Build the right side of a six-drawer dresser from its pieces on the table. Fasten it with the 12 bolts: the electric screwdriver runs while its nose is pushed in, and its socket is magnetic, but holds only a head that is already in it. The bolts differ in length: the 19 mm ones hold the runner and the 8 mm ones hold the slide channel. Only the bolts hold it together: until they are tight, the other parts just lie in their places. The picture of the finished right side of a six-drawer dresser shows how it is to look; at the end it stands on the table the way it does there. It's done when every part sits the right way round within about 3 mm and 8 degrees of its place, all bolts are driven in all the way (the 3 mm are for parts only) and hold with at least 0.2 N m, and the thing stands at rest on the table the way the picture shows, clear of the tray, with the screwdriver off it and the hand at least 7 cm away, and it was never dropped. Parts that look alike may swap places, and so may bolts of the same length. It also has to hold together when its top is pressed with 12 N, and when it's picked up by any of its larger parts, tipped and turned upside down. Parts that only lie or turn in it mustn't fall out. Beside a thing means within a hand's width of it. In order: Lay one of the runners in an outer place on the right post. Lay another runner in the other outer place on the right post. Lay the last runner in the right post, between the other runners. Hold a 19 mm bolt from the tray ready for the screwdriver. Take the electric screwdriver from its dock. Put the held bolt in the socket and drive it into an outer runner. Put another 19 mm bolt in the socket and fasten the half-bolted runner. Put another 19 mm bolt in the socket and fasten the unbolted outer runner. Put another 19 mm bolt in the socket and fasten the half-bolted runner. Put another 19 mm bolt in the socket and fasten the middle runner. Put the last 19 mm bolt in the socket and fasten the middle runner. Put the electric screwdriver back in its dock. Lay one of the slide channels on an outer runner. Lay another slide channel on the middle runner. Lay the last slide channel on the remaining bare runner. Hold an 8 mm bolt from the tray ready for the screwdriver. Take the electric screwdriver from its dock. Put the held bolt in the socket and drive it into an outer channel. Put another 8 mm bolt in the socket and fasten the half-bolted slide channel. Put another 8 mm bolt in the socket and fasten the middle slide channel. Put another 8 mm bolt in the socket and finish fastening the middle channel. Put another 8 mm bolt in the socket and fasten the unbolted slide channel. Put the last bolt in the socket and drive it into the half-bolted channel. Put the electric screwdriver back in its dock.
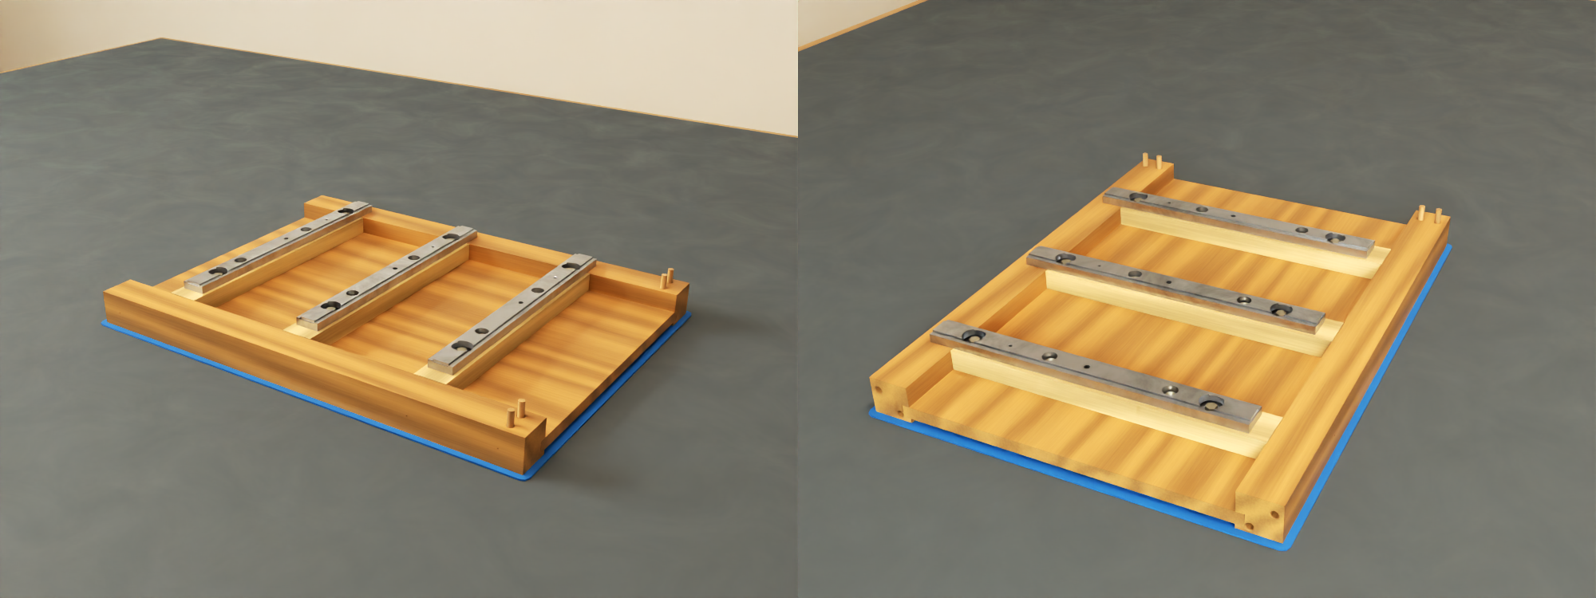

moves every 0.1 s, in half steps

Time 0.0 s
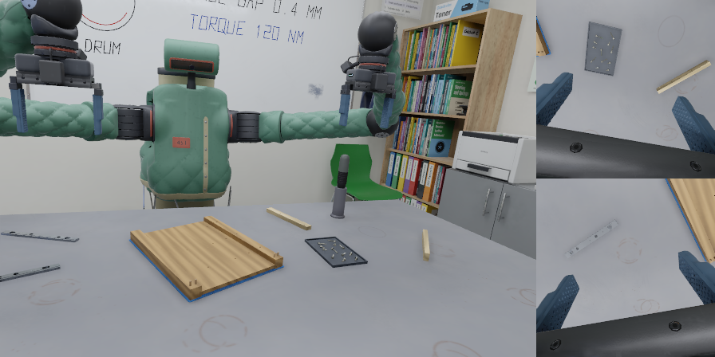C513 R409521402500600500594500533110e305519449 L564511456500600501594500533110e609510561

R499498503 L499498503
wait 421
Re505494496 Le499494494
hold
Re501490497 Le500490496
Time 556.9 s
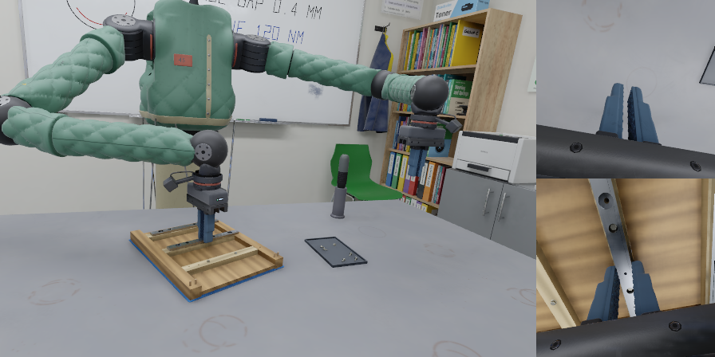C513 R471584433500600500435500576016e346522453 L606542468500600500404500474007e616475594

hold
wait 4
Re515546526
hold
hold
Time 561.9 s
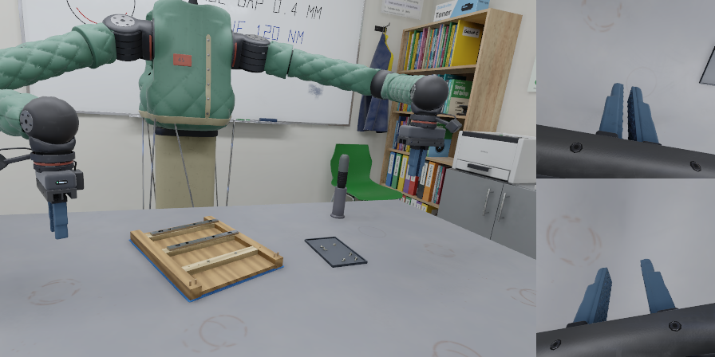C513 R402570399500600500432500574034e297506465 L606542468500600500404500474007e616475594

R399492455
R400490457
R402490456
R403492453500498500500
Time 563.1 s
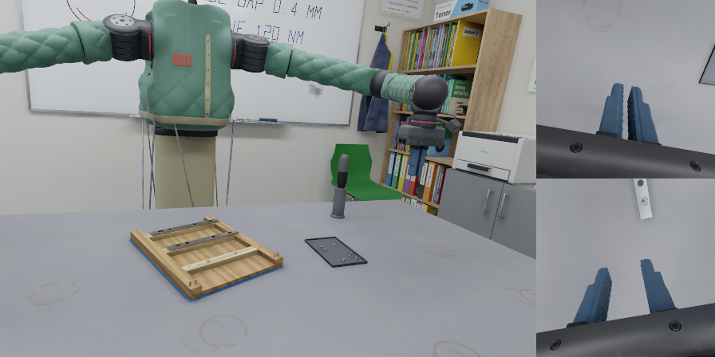C513 R340567368500600501431500572034e277492476 L605542468500600500404500474007e616475594

R402490456498498501500
R402492456
R403492453
R418496457
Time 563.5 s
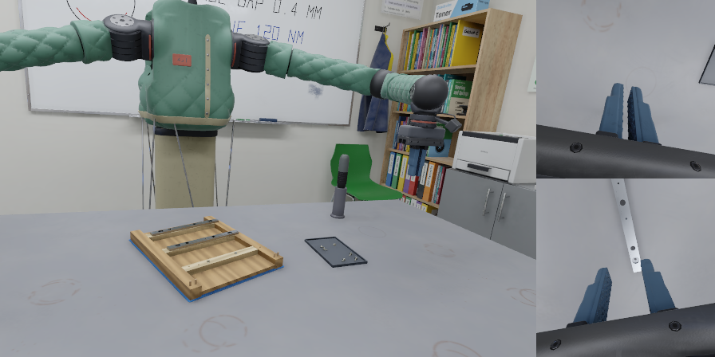C513 R320566358500600501430500572034e276490476 L605542468500600500404500474007e616475594

R442506470
R466514485
R488510497
hold
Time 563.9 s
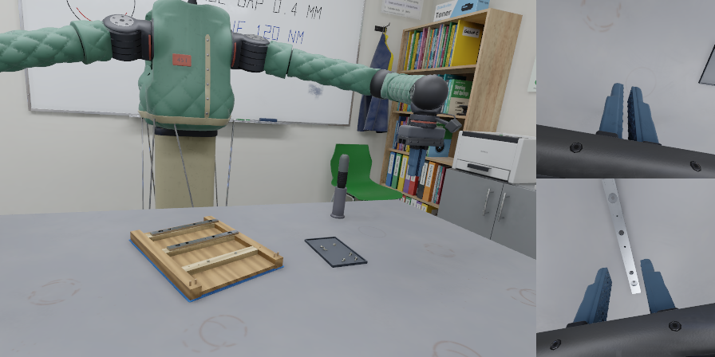C513 R313569355500600500430500572034e277490475 L605542468500600500404500474007e616475594

hold
R501496502
hold
hold
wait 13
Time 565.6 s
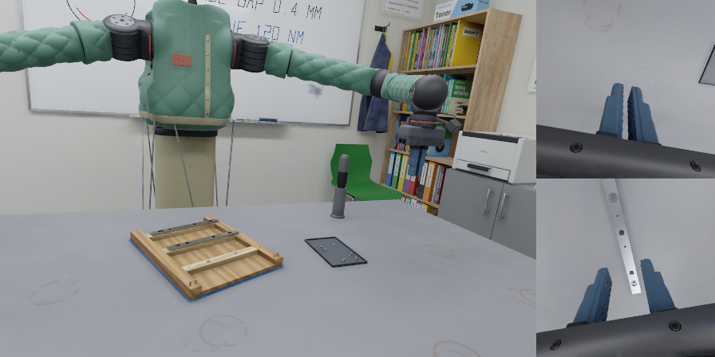C513 R313569355500600500430500572034e277490475 L605542468500600500404500474007e616475594

R501504502
R501530502
R501556502
R501574502
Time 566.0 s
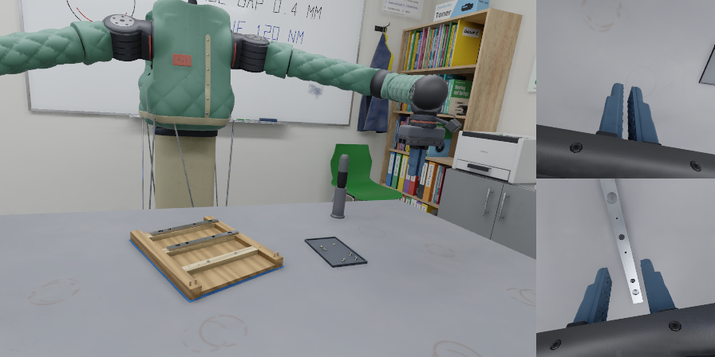C513 R314577355500600500430500572034e279493474 L605542468500600500404500474007e616475594

R498576501
R498560501
R499538503
R500514504
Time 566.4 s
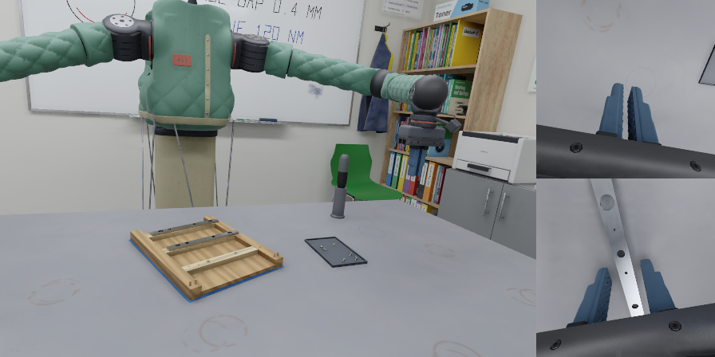C513 R313589355500600500430500572034e283499473 L605542468500600501404500474007e616475594

hold
R501496502
hold
hold
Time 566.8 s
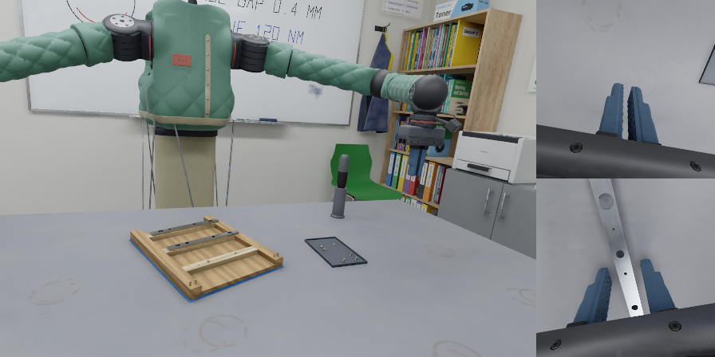C513 R313590355500600500430500572034e283499473 L605542468500600500404500474007e616475594

hold
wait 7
R499498503
R499500503
hold
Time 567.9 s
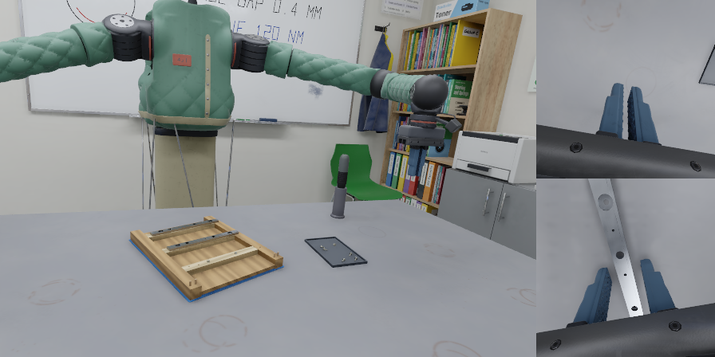C513 R313590355500600500430500572034e283499473 L605542468500600500404500474007e616475594

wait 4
R501496502500500500467
hold
hold
hold
